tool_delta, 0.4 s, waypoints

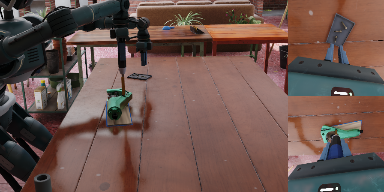R -97 360 1484, 0 100 0, 15 0 -99, 31. L -12 507 1927, 0 100 0, 30 0 95, 16. Base. Camera 591, -1 34 94, 100 2 0

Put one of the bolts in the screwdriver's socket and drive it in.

R501501520501499500469 L500500500 B500500500
